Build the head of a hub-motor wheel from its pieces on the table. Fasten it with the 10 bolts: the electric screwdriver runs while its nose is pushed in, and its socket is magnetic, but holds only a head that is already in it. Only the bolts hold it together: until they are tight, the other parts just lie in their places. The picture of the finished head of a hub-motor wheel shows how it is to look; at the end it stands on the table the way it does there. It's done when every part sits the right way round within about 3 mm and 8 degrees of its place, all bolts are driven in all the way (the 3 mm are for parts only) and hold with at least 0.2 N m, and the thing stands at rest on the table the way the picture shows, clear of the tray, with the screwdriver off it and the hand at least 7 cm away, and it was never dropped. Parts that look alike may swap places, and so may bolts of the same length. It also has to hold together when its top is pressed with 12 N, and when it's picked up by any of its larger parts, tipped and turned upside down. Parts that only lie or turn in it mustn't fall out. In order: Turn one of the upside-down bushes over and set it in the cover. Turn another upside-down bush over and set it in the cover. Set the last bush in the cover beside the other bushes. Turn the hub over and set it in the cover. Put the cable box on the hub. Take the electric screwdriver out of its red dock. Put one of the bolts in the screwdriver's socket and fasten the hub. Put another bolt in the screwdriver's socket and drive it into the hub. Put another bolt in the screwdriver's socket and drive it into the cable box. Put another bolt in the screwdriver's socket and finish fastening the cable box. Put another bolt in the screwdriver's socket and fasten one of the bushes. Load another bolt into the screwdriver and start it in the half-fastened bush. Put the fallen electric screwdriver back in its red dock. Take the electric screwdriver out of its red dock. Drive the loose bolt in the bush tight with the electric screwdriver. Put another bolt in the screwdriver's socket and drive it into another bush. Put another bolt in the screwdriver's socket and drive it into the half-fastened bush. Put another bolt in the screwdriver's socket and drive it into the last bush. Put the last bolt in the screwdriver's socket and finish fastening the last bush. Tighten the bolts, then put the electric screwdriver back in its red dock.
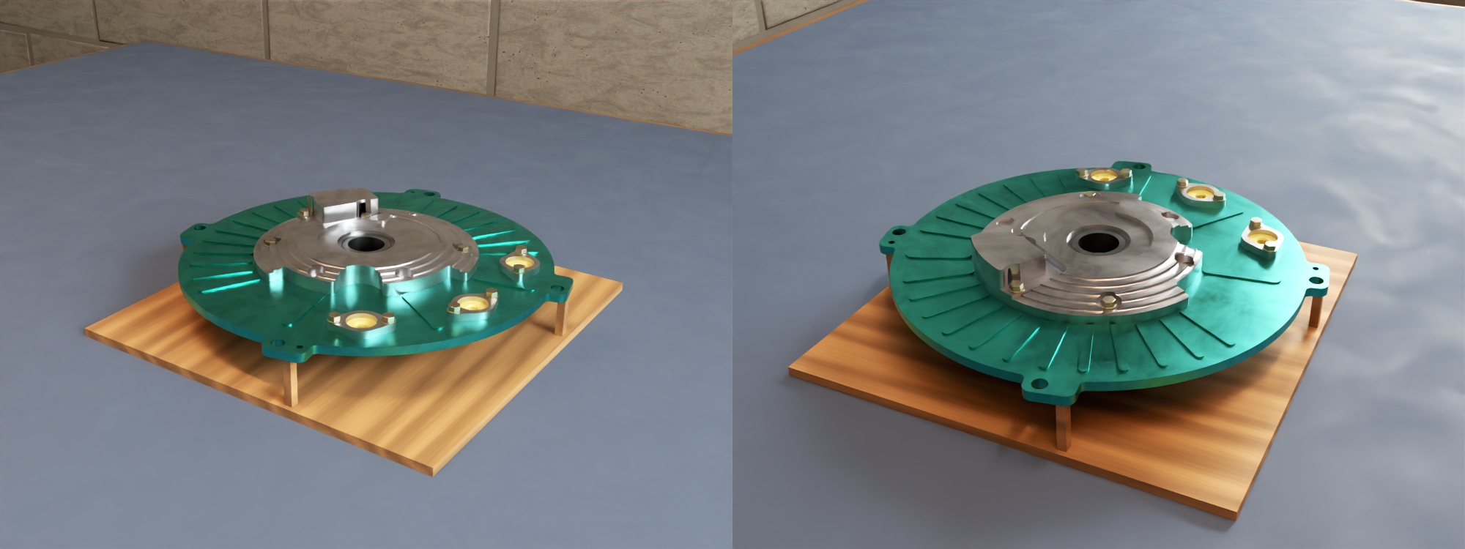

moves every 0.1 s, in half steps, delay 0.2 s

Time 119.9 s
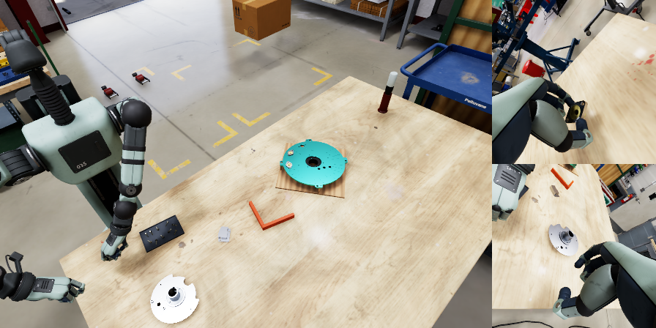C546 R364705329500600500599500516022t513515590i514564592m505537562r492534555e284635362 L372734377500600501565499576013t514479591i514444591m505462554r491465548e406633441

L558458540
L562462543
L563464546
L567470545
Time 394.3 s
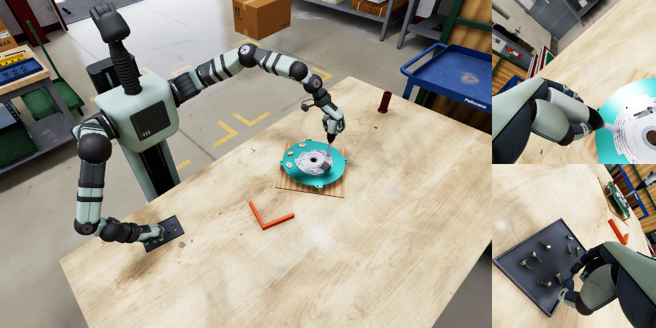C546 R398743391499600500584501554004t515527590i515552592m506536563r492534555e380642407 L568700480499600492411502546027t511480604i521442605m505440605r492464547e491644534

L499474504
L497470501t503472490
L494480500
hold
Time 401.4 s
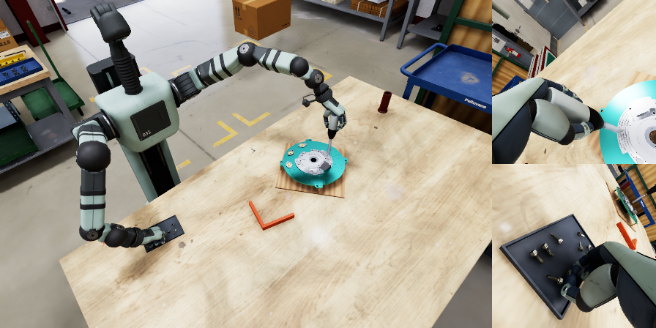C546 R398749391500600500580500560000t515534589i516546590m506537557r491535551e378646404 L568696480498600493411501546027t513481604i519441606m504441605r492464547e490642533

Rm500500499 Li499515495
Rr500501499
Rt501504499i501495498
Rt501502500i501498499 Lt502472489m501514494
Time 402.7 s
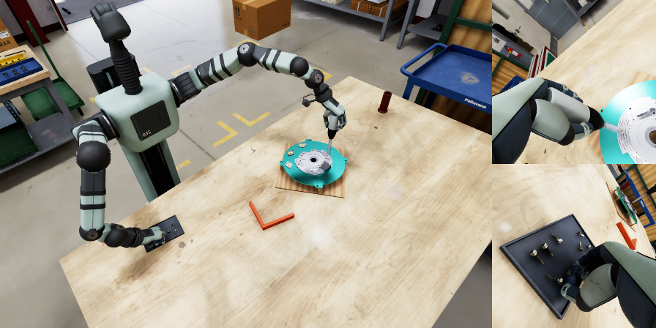C546 R399749391500600500580500560000t515534589i516546591m506537557r491535551e378646404 L568696480498600493411501546027t512481604i520442605m506440605r492464547e490642533

R505464504507504498500i501492496 L465468491498506499500
R511454506511506497500t501508496i501492495m500500499r500501498 L452460484498506499500
R515450507518508497500t501509495i501491494m500500499 L440458476498508499500
R520452504524510497500m500501498 L430460469497510501500
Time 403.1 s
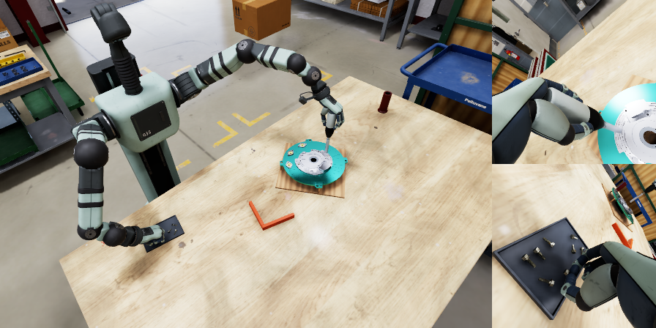C546 R400745391500600503581498559000t515534590i517545591m506537555r491535550e377643404 L564692479498600492412502548027t513481604i520442605m506440605r492464547e488639536

R525458506528512499500i502490494r500500499e460502481 L426464468497512501500
R527464507530514497500 L425466465497512501500
R529470509530514497500e458516474 L425470465498512499500
R529476509532514500500t502510494 L427472466498512499500
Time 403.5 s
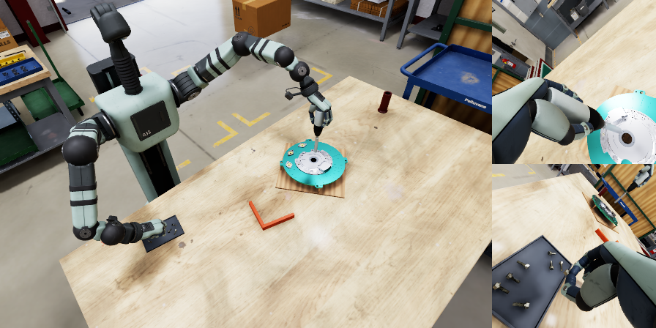C546 R405734393502598520585488552000t515534590i516545591m506538554r491536548e371640403 L551684472497600491416503554027t513481604i520442605m506440605r492464547e485634541

R529480509532514500500m500500499 L428474468497512501500
R529482509532512500500 L425476465497512501500t504471490
R531484508531512502500 L421476464496512501500e494492498
R530484510533512502500 L422476462496512499500
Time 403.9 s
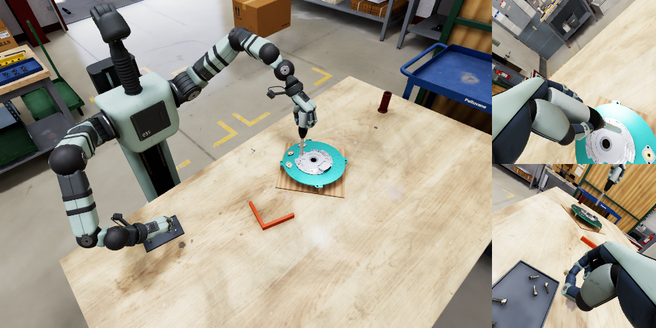C546 R412729396506591542590477538000t515534590i516545591m506538553r491536547e363644398 L535678465496599489421504562027t513481604i520442605m506440605r492464547e482631543

R532486512533512502500e473544479 L426474463498512499500m499514495
R532486511530512504500 L423476464497512501500
R533486509530512504500 L419480465496512501500
R532488512532510504500 L421482466496512499500
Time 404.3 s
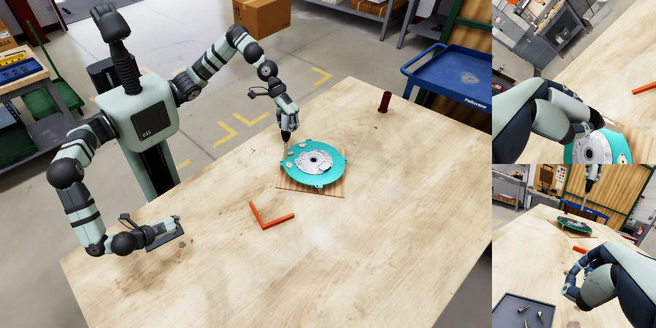C546 R419725399509578562593471523000t515534590i516545591m506538552r491536547e358653393 L519674456496599487427505568027t513481604i520442605m506441605r492464547e480627543

R530488512532510504500 L425480465498512499500
R530490512532510506500 L426480463497512501500
R530492512532508506500 L426480463496514501500e487490475
R532492512534508507500 L425482465496514499500
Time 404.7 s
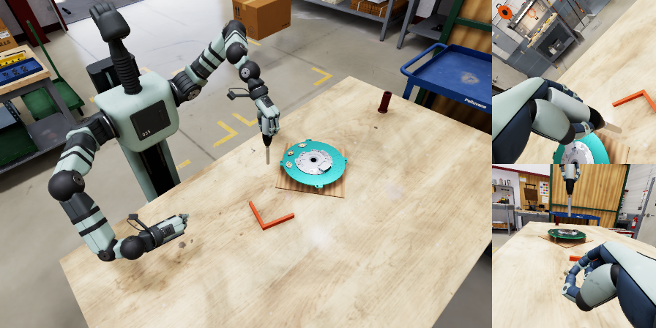C546 R427722401512561579595471509000t515534590i516545591m506538552r491536547e356663391 L502670448495599486434507575027t514481604i520442605m506440605r492464547e477623540

R533492515533508509500 L427482466496512499500
R533490515533506509500 L428482464496512501500
R532492517531506508500 L430482463497512501500
R532494519531506508500 L428484462498512499500
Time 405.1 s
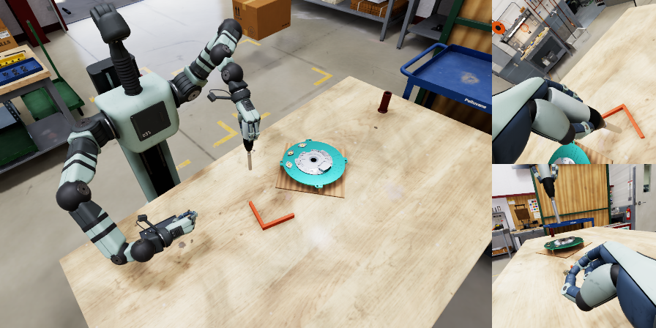C546 R434719404514540591597476496000t515534590i516545591m506538552r491536547e357673390 L486666439494598484441510580027t514481604i520442605m506440605r492464547e474620536

R532494519533504509500 L426484461496512499500t502471489
R530496518533502509500 L424486463496512499500
R530496518531502508500 L427486466496510499500e481490460
R533496521531502508500t501510494 L440488472496510499500
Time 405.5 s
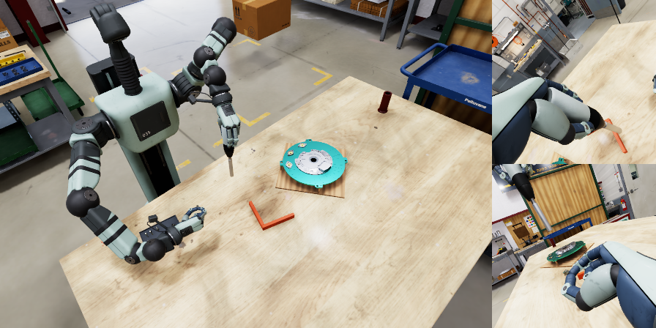C546 R442717407515517597598485488000t515534590i516545591m506538552r491536547e360683391 L470664430492598482449511585027t513481604i520442605m506440605r492464547e469616528

R534496526531500508500 L453490476496508499500
R529494526525500506500 L469492486
R522494524519500506500 L480494496497504501500
R513494519513500504500 L489496501
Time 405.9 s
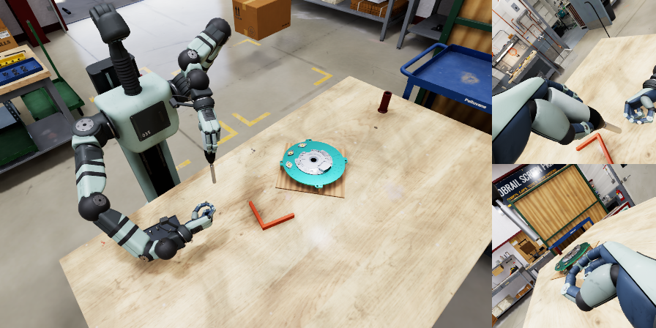C546 R449716411515494599599495485000t515534590i516545591m506538552r491536547e364692394 L456662423492598481456514588027t513481604i520442605m506440605r492464547e464613521

R506496515508500502500 L497498503500500500500
R501498509504500501500
hold
hold
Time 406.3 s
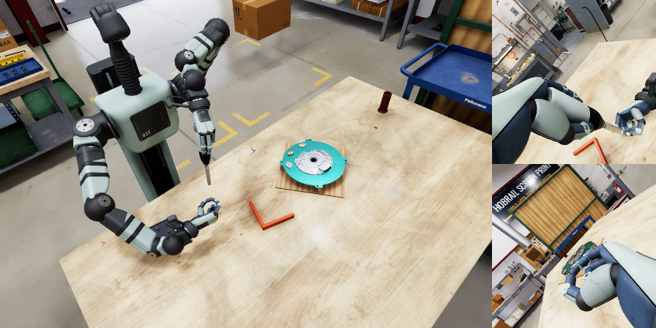C546 R453715415515484598599500485000t515534590i516545591m506538552r491536547e365694395 L454661422491598480457514589027t513481604i520442605m506440605r492464547e464613520

hold
L499496504
Li498514496
hold
Lt503471489m499515494
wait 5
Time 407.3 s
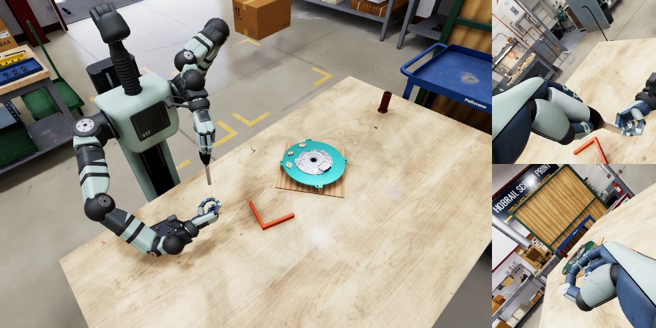C546 R453715415515483597599500485000t515534590i516545591m506538552r491536547e365695396 L454661422491598480457514589027t513481604i519442605m506440605r492464547e464613520

Ri502490493
hold
hold
hold
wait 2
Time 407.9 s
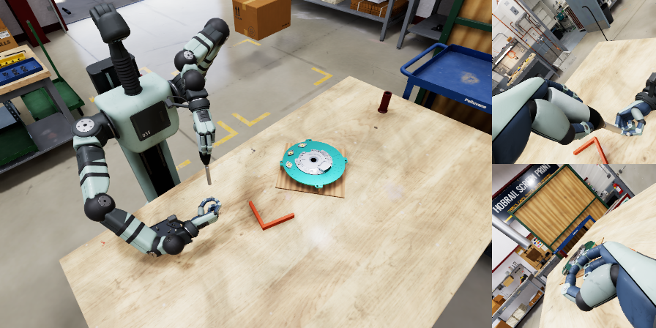C546 R453715415515483597599500485000t515534590i517545591m506538552r491536547e365695395 L454661422491598480457514589027t513481604i519442605m506440605r492464547e464613520

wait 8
Rt502509495
hold
hold
hold
L499498502
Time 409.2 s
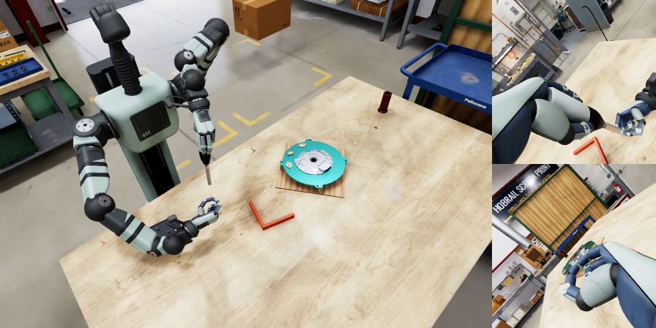C546 R453715415515483597599500485000t515534590i517545591m506538552r491536547e365695396 L454661422491598480457514589027t513481604i519442605m506440605r492464547e464613520

L499502504
L499508504498502499500
L499516502
L502522501497504501500
L503526499497504501500
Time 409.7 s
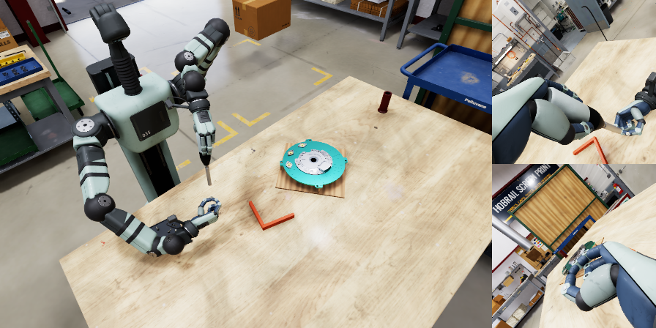C546 R453715415515483597599500485000t515534590i517545591m506538552r491536547e365695396 L454663422491598480457515589027t513481604i519442605m506440605r492464547e464613520

L503526499497504501500
L502522501497504501500
L501516503
L499510502
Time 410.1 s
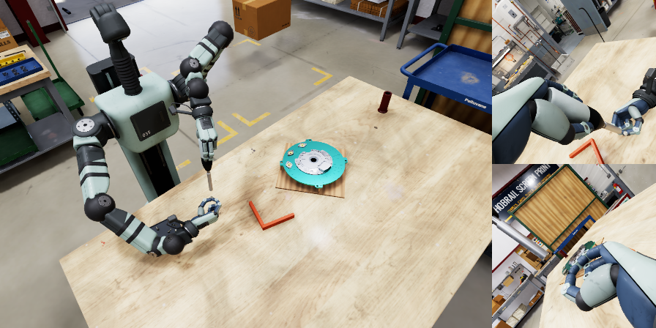C546 R453715415515483597599500485000t515534590i517545591m506538552r491536547e365695396 L454669421490597479460516590027t513481604i519442605m506440605r492464547e467616520

L499506502
hold
hold
Li499514496
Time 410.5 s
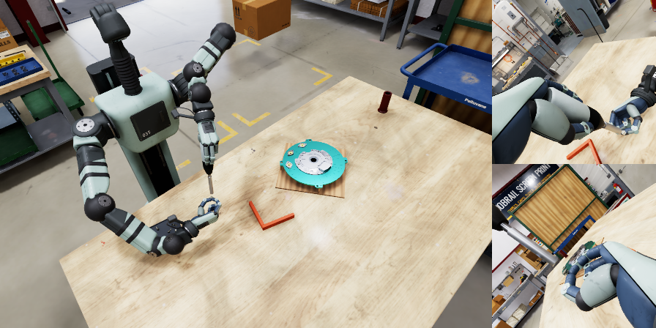C546 R453715415515484597599500485000t515534590i517545591m506538552r491536547e365695395 L455672421490597478460516590027t513481604i519442605m506440605r492464547e469617520

hold
hold
hold
hold
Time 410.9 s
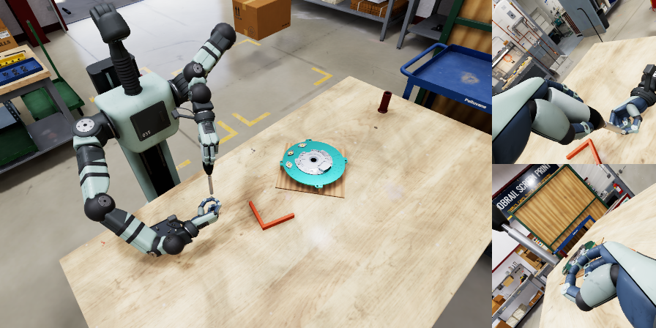C546 R453715415515484597599500485000t515534590i517545591m506538552r491536547e365695395 L455672421489597478460516590027t513481604i520442605m506440605r492464547e469617520

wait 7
Lt504471489
hold
hold
hold
hold
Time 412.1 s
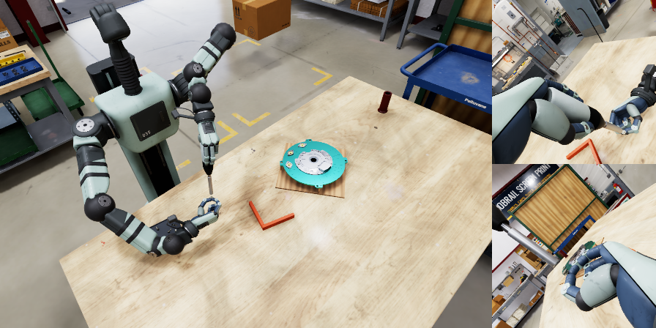C546 R453715415515483597599500485000t515534590i517545591m506538552r491536547e365695395 L455672421489597478460516590027t514481604i521442605m506440605r492464547e469617520

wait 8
Lt503471489
hold
hold
L497496501
L494500500499502496500
L489504501502502494500
L484506499502502492500
L482508498503502490500
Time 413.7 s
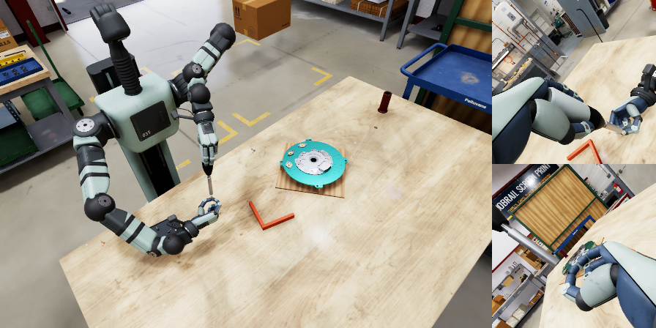C546 R453715415515484597599500485000t515534590i517545591m506538552r491536547e365695395 L454673421491597478461517591027t514481604i521442605m506441605r492464547e469617519

R499496502 L487508500502500492500
L494506500501500496500
L497504501
R499498504 L499504502
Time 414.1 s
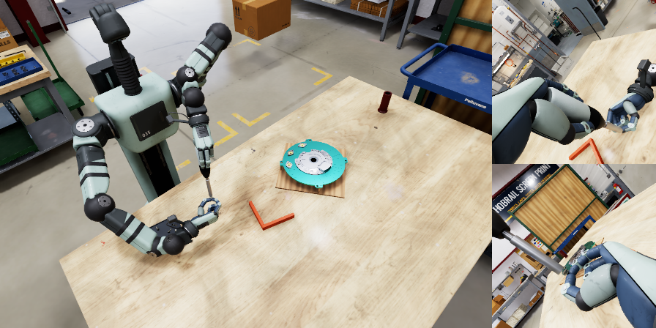C546 R453714415515483597599500485000t515534590i517545591m506538552r491536547e365695396 L451675420496598480463517591027t514481604i521442605m506441605r492464547e466616516

hold
L497500501
Rt502509496 Lt502471489
L498500499
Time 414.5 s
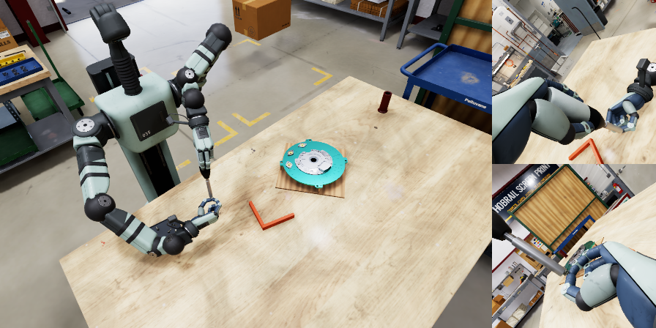C546 R453715415515483597599500485000t515534590i517545591m506538552r491536547e365695396 L451676420496598480463517591027t514481604i521442605m506441605r492464547e465616515

L498498499
Rt502507496i501491493 L499498497501502498500
Rt502504498i501493495m500500501 L499496496503506497500
Rt501501499i500496497m500499502r500500501 L497496495505510497500
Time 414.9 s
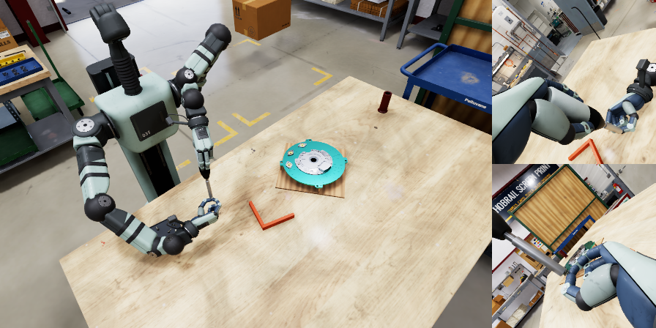C546 R453715415515483597599500485000t515535590i517545591m506538552r491536547e365695396 L451675419497598481463517592027t514481604i521442605m506441605r492464547e465616515

Rm500499504r500499502 L496498494507514498500
Rt501503499r500499503 L498496493507514498500
Rt501504499i501495497 L499496491507514498500
Rt501505498i501495496r500500501 L496496492508514496500
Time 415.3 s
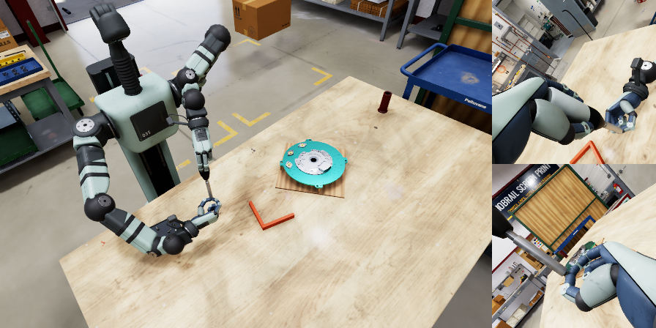C546 R453714415515483597599500485000t516534590i516545591m506537555r491535549e365695395 L451675418497599486471513595027t513481604i521442605m506441605r492464547e465616513

Rt501506498i501494496 L496496492509514497500
Ri501493495m500500499r500500499 L496496494507512498500
Rt501507497 Lt503471489
Ri501491494 L499498502502502501500
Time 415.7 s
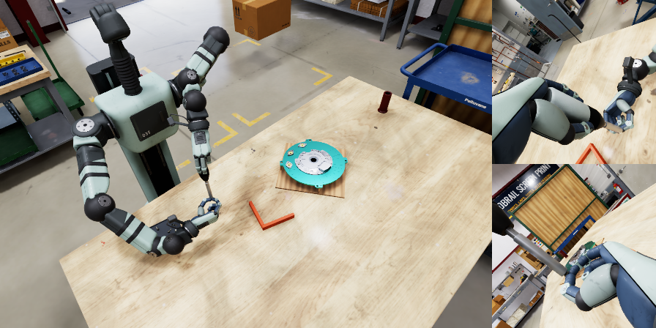C546 R453714415515483597599500485000t516534590i517545591m506537556r491535550e365695395 L451675415498600493482507598027t513481604i521442605m506441605r492464547e464616510

Rt501508496i499491493m500500499r500501499
hold
Rt502509495i502490492m500501498r500501499 L499496502
Ri501489492r500500499
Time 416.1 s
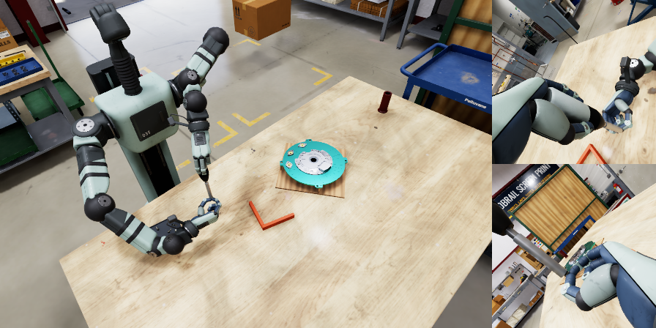C546 R453714415515483597599500485000t516534590i517545592m506537555r491536549e365695395 L450675415498600494484505599027t513481604i521442605m506441605r492464547e463616509

Rr500500498
L499496504
Rm500500499 L501494504498500499500
L499488508496498501500
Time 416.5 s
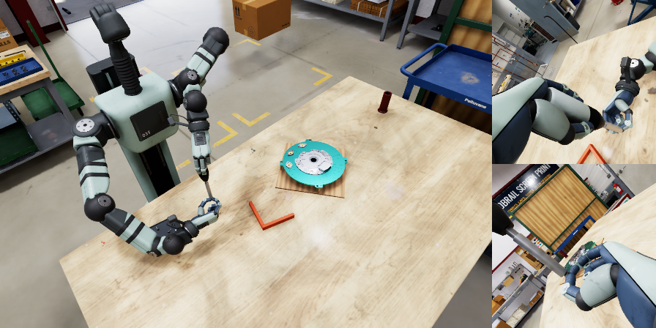C546 R453714415515483597599500485000t515534590i516545592m506538553r491536547e365694395 L450675415498600494484505599027t513481604i521442605m506441605r492464547e463616509

L500484513491498501500
L503484518489500501500
L506486521487502502500
L505490518489500503500
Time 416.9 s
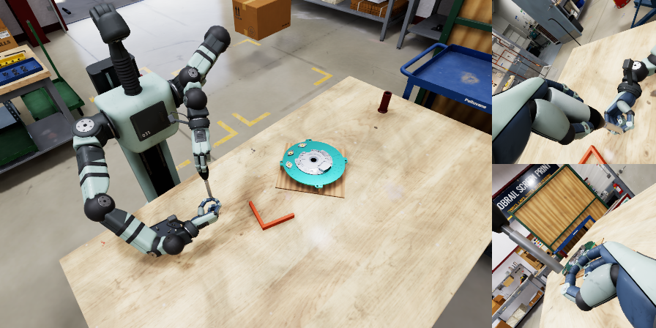C546 R453714415515483597599500485000t515534590i516545592m506538553r491536547e365694395 L451673417497599489483511598027t513481604i521442605m506441605r492464547e465616513

L502492513491500501500
Lt504471489
hold
hold
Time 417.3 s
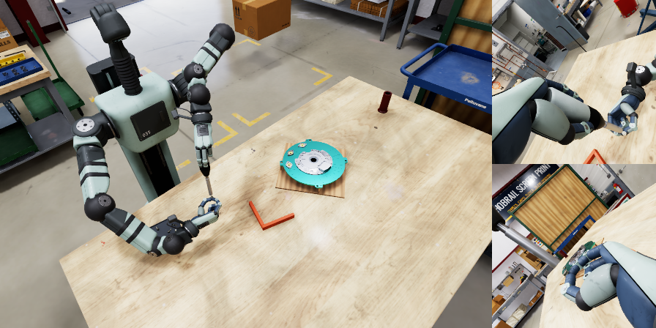C546 R453714415515484597599500485000t515534590i516545592m506538553r491536547e365694395 L452672419496598482483517597027t513481604i521442605m506441605r492464547e468617518

L499496504t503471489
hold
hold
Lm499514495
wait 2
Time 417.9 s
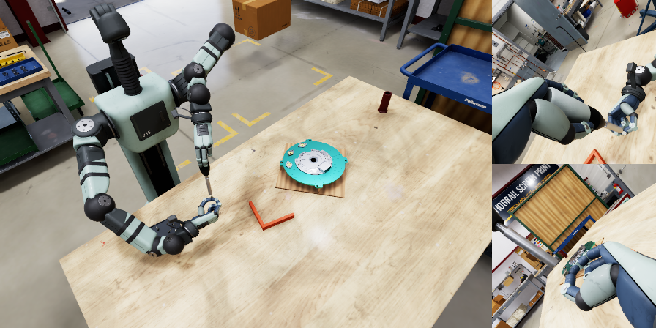C546 R453714415515483597599500485000t516534590i516545592m506538553r491536547e365695395 L452672419496598483483517597027t514481604i521442605m506441605r492464547e468617518

hold
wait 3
Ri502489491 Lt502471489
hold
hold
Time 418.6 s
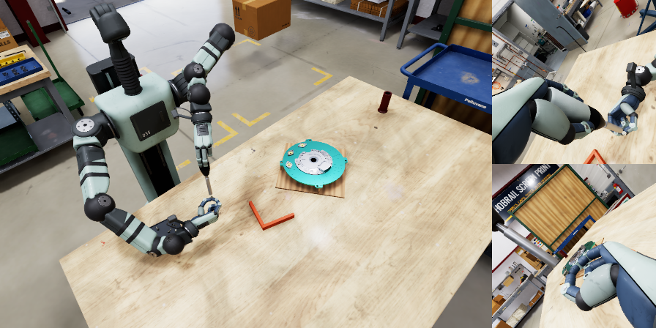C546 R453714415515483597599500485000t516534590i516545592m506538553r491536547e365695395 L452672419496598483483517597027t514481604i521442605m505441605r492464547e468617518

hold
Li497514496
hold
hold
hold
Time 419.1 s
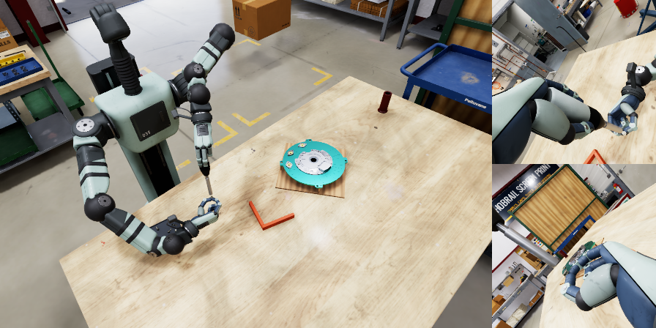C546 R453714415515483597599500485000t516534590i516545592m506538553r491536547e365695395 L452672419496598483483517597027t514481604i520442605m505441605r492464547e468617518

hold
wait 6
Rt501509496
Lt502471489
hold
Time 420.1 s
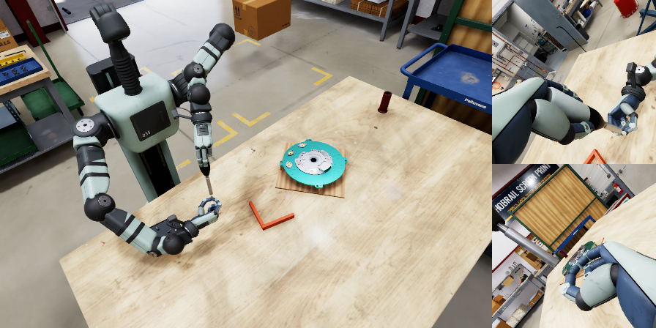C546 R453714415515483597599500485000t516534590i516545592m506538553r491536547e365695395 L452672419496598483483517597027t514481604i519441605m505441605r492464547e468617518

hold
L498500506496498501500e511510499
L499504510493496502500
L501506515491492503500
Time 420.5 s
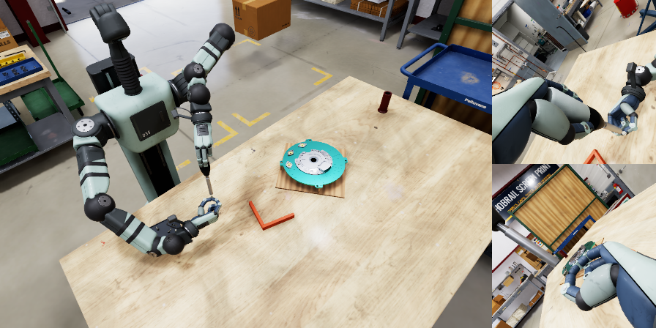C546 R453714415515483597599500485000t515534590i516545592m506538553r491536547e365695395 L452672419496598482483517597027t513481604i519441605m505441605r492464547e468617518

R499498504 L501506521489490503500
L501508523489490503500
L499510523489490503500
L499510516491492503500
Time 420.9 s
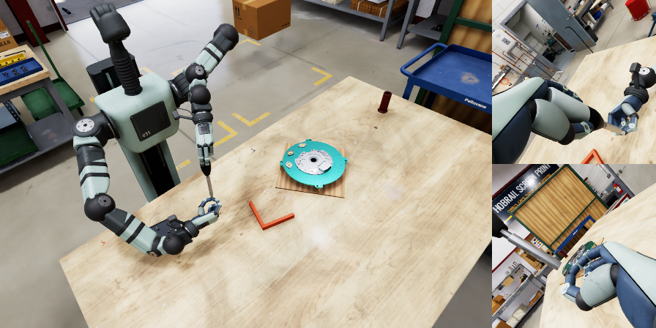C546 R453714415515484597599500485000t515534590i516545592m506538553r491536547e365695395 L452674423495596474476525594027t513481604i519441605m505441605r492464547e472619523

L498510508495496503500t502471489
L499508504
L499504502
L500500500
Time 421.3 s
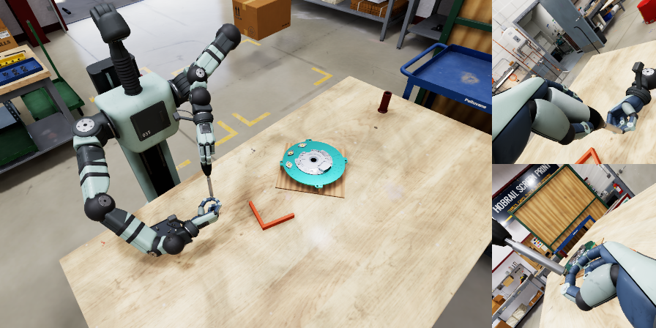C546 R453714415515484597599500485000t515534590i516545592m506538553r491536547e365695395 L452677425495595469472528592027t513481604i519441605m505441605r492464547e473620524

hold
L498500499
L496498499
L496498499
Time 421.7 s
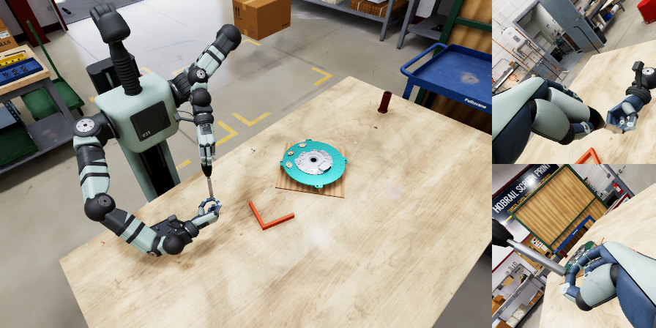C546 R453715415515483597599500485000t515534590i516545592m506538553r491536547e365695396 L452677424495595469472528592027t513481604i519441605m505441605r492464547e473620524

L496498499
L497498497501504498500
L497498495504510495500t502471489
L497498495504514495500
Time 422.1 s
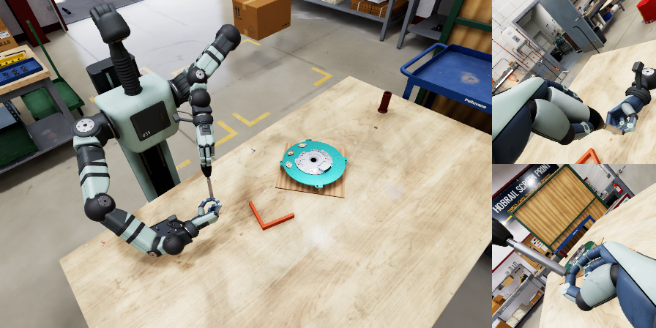C546 R453715415515483597599500485000t515534590i516545592m506538553r491536547e365695396 L452677424495595470472528592027t513481604i519442605m505441605r492464547e473620523

L497496495506516496500
Rt502509496 L498496493506516496500
L496498492506516496500
L496498494506516496500
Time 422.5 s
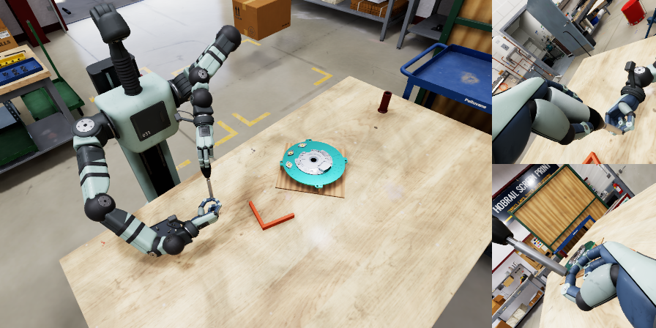C546 R453715415515483597599500485000t515534590i516545592m506538553r491536547e365695396 L452677422495597474484524596027t513481604i519442605m505441605r492464547e473621522

L496496494506516496500
L497496495506516496500
L497496495504516495500
L499496497503510497500
